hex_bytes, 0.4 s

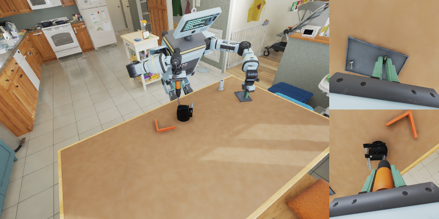R 30 601 965, 0 100 -1, -100 0 2, 36. L 606 842 1127, 0 100 0, 13 0 -99, 10. Base. Camera 1617, -7 63 77, 99 11 0

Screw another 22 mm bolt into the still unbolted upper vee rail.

800800800800800800FF9809805803800800800FFF800800800
